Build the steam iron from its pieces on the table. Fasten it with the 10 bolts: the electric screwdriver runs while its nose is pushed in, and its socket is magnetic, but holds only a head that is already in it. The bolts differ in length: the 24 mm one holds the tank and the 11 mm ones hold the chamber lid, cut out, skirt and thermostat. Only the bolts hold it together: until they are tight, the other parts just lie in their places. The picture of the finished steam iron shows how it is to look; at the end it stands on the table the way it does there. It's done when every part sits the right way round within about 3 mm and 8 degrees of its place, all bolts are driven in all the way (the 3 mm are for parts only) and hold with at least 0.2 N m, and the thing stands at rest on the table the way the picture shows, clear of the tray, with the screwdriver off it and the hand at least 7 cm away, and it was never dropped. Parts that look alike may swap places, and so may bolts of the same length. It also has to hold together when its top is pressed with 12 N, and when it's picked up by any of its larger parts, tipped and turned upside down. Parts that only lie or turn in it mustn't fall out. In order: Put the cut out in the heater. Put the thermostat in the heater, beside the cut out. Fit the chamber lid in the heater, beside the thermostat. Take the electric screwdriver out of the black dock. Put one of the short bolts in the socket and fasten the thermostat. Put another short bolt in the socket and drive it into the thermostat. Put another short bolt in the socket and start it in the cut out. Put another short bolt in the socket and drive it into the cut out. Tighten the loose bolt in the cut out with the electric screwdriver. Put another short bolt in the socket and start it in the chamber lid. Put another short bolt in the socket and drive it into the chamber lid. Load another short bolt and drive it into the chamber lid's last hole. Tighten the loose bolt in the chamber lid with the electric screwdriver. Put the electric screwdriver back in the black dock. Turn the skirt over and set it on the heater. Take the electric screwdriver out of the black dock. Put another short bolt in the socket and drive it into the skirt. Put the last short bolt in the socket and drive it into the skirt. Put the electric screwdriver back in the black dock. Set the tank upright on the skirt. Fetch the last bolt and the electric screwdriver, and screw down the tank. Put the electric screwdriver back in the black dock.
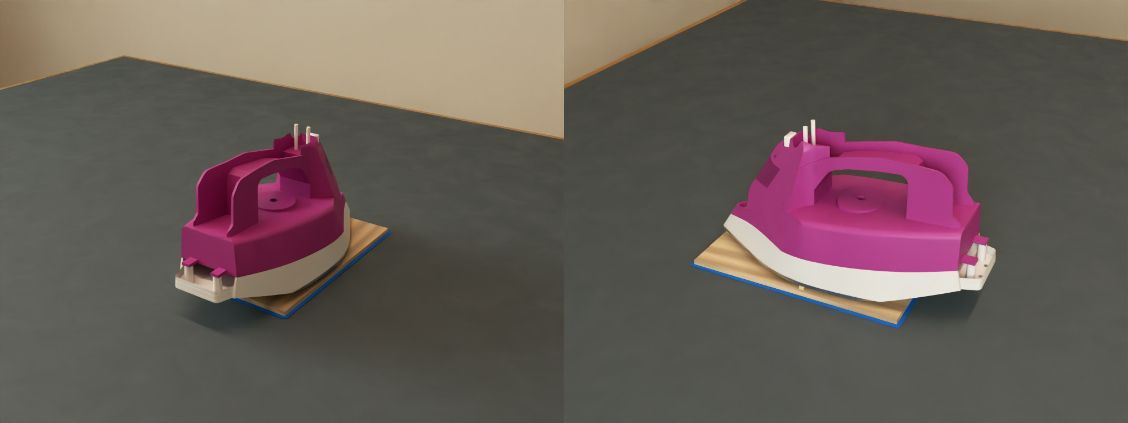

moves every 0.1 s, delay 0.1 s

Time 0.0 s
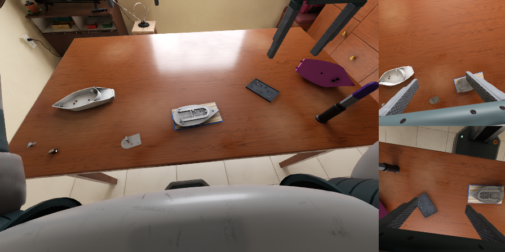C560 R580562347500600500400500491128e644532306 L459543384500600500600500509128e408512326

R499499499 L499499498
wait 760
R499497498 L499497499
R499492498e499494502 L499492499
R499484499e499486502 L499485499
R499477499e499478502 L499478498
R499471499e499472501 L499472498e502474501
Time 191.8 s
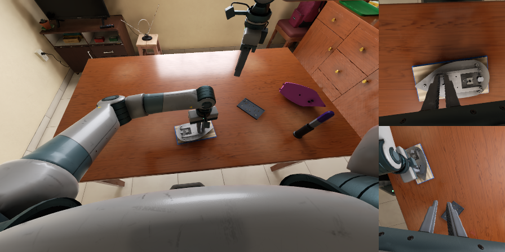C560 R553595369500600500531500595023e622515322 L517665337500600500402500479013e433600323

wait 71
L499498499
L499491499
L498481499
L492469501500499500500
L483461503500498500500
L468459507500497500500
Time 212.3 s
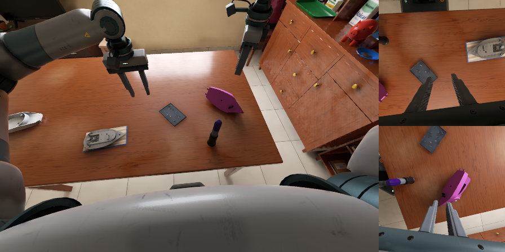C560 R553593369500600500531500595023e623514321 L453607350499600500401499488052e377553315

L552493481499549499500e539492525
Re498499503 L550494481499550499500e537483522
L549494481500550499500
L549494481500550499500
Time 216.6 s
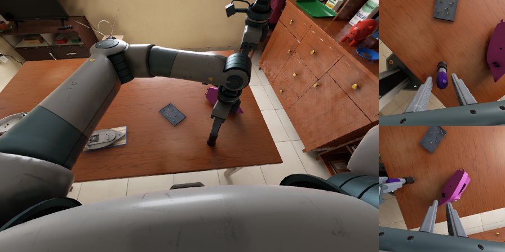C560 R553594369500600500531500595023e622514321 L531626321499600500547500588052e448561336

L499527499
L499521499
L499516499
L499514499
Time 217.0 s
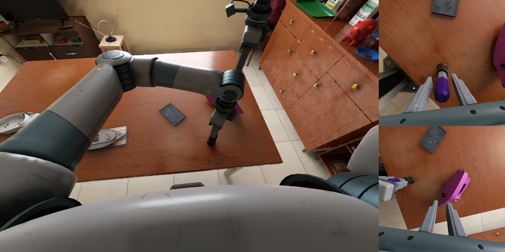C560 R553594369500600500531500595023e622514321 L531637321499600500547500588052e448567335

L499509500
hold
hold
hold
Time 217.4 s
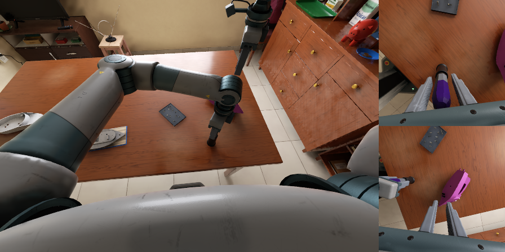C560 R553594369500600500531500595023e622514321 L531641322500600500547500588052e448570335

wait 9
L499499498500500500460
L499499498500500500460
L499499499500500500460
L499499499500500500490
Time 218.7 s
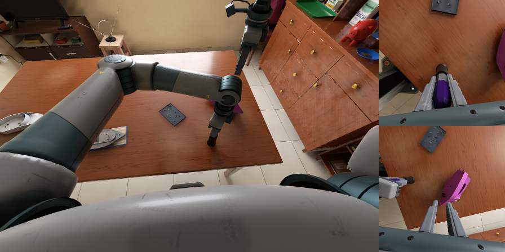C560 R553594369500600500531500595023e622514321 L531641321500600500547500588029e448570335

L499499499500500500490
L499499499501500500490
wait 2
L499499499500500500500
hold
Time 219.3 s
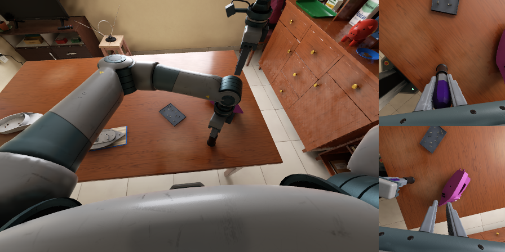C560 R553594369500600500531500595023e622514321 L531641321499600500547500588029e448570335

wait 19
L499495499
L499486499
L499474499
L499461498
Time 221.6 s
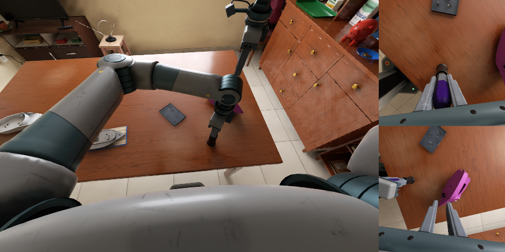C560 R553594369500600500531500595023e622514321 L531639321499600500547500588029e448569335

L500454498
L500452498
L499452499
L499452499
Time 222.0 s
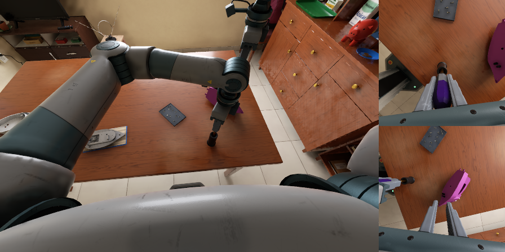C560 R553594369500600500531500595023e622514321 L531625321500600500547500588029e448561336

L499453499
L500458499
L500467499
L500480499
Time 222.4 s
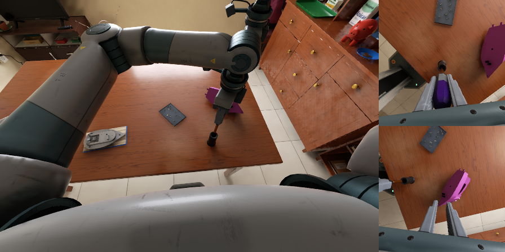C560 R553594369500600500531500595023e622514321 L531610321500600500547500588029e449551337

hold
hold
hold
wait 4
B500503500
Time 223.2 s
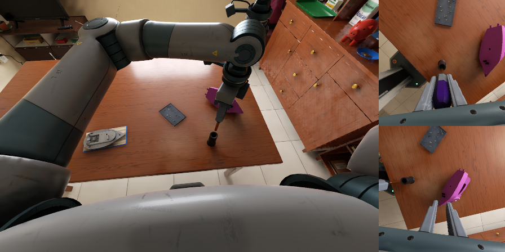C560 R553594369500600500531500595023e622514321 L531607321499600500547500588029e449548337

B500511500
B500521500
B500532499
B500542499
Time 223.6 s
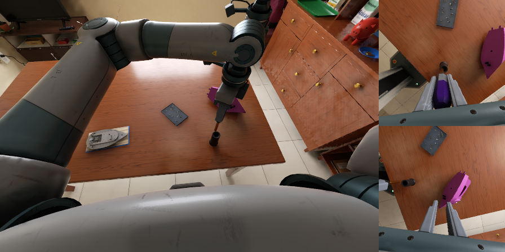C560 R552594369500600500531500595023e622514322 L530607321499600500547500588029e449548337

L497497499500500499500 B500550499
B500557499
L500498499 B500563499
B500567499
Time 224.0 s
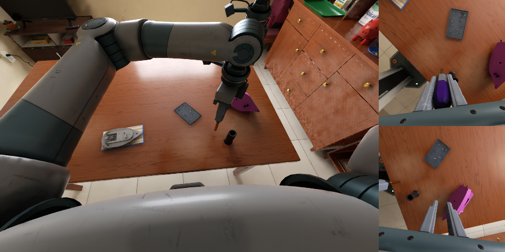C560 R552594369500600500531500595023e625514322 L531607322500600500547500588029e451548337

B500570499
B500572499
B500572499
B499570499
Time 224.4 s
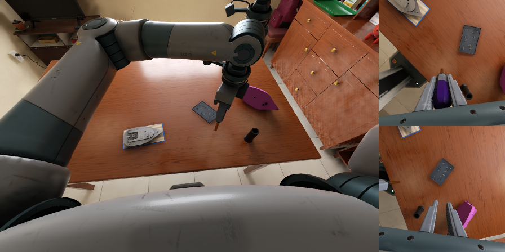C560 R553594369500600500531500595023e626514322 L531607322500600500547500588029e452548337

B499567499
B500562499
B500555499
B500548500
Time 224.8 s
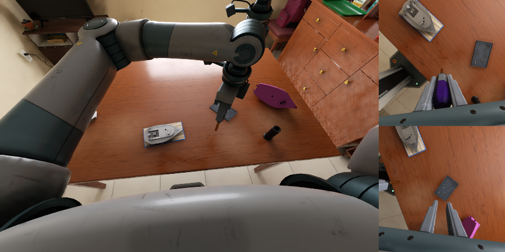C560 R553594369500600500531500595023e626514322 L532607322500600500547500588029e453548337

B500540500
B500530499
B500519499
B500509500
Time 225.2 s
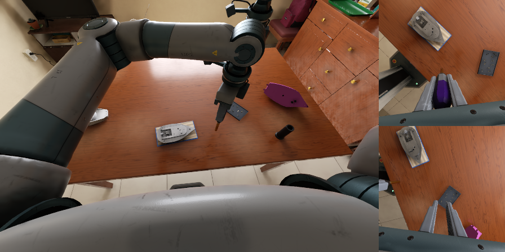C560 R553594369501600500531500595023e625514321 L532607322500600500547500588029e451548337

hold
hold
hold
hold
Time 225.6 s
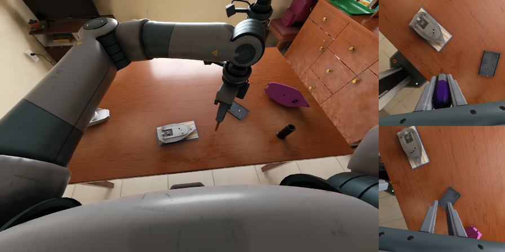C560 R553594369500600500531500595023e622514321 L532607321500600500547500588029e449548337

hold
hold
hold
hold
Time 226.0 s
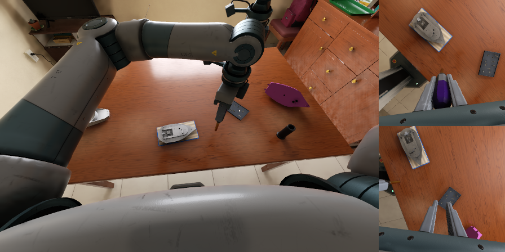C560 R553594369500600500531500595023e622514321 L531607322500600500547500588029e449548337

hold
hold
hold
hold
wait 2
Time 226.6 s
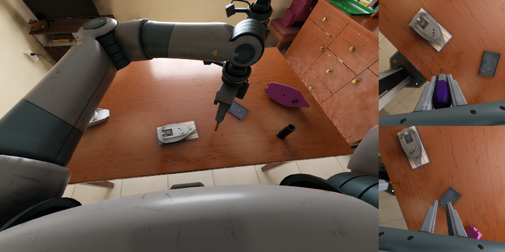C560 R553594369500600500531500595023e622514321 L531607322500600500547500588029e449548337

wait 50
R500500499
R506507503500497500500
R513516507500494500500
R522529514500487500500
R530540519500481500486
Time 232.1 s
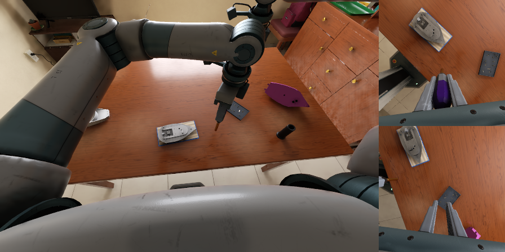C560 R556597371500600500527500596023e623516321 L532607322500600500547500588029e449548337

R534547522500472500500
R536551522501464500500e510532501
R536552522501457500500
R535552522501454500500
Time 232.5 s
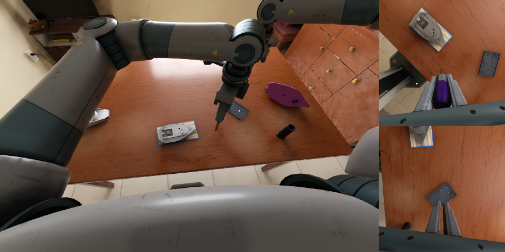C560 R567613378500600499494501600008e627525321 L531607321500600500547500588029e449548337

R535553521501455500500
R533554520501459499500
R529556518501466499500
R525555514501474499500e495530507
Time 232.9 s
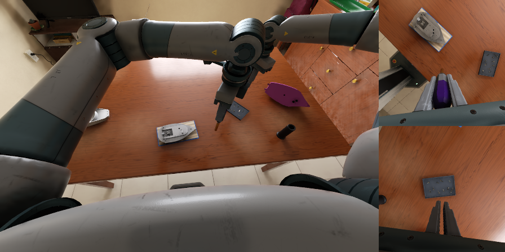C560 R579631385500600499446501584008e629536322 L531607321500600500547500588029e449548337

R516547509501483500500
R508537504501490500500
R502524501
R500513500
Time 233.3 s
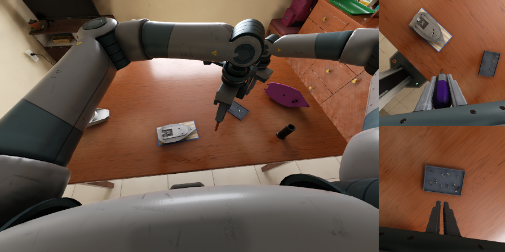C560 R584647389500600499431500572008e628545323 L531607321500600500547500588029e449548337

R499505499
R499501499
hold
hold
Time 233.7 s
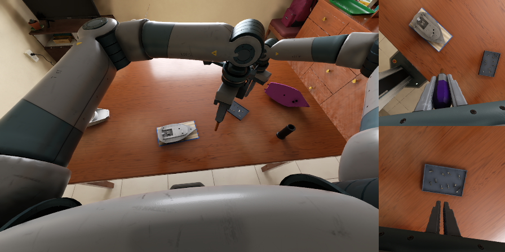C560 R584650389500600500430500572008e628548324 L531607321500600500547500588029e449548337

hold
R499498499
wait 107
R496500497500497500500
R489502493500492500500
R482504488500483500500
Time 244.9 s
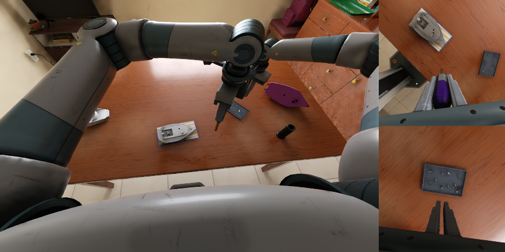C560 R584650389500600500429500570008e628548324 L531607321500600500547500588029e449548337

R475506485500473500500
R473508483500464500500
R473510484500458500500e490504508
R475511484500455500500
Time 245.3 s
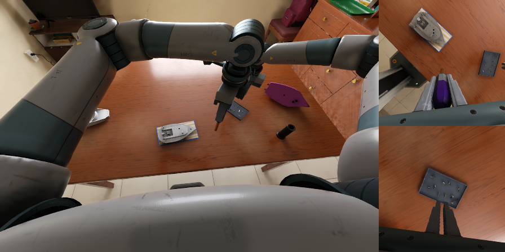C560 R576653384500600500411500545008e626549325 L531607321500600500547500588029e449548337

R475513485500455500500
R477516485500459500500
R480520487500468500500
R486521491500478500500
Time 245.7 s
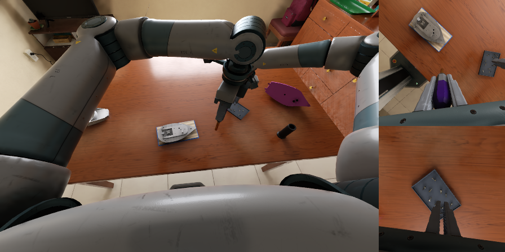C560 R568657380500600500400500496008e624549327 L531606321500600500547500588029e449548337

R492519495
R497515497
R499510499500499500500
R500505499
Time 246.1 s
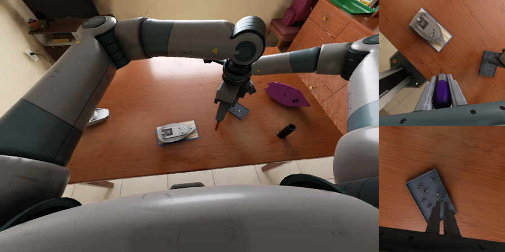C560 R566663378500600500402500482008e621553328 L531606321500600500547500588029e449548337

hold
hold
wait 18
R499500499
R499503499500498500500
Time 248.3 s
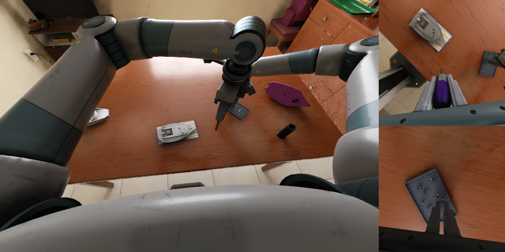C560 R566664378500600500402500482008e621554329 L531606321500600500547500588029e449548337

R498506499500497500500
R498507499
R498507500
R499505500
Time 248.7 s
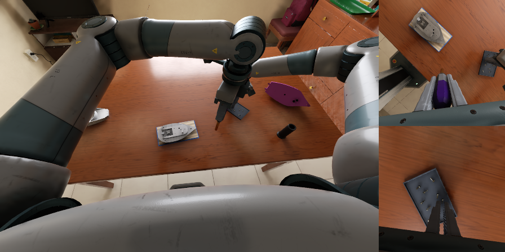C560 R566666378500600499402500479008e620555329 L531606321500600500547500588029e449548337

hold
R500501499
hold
hold
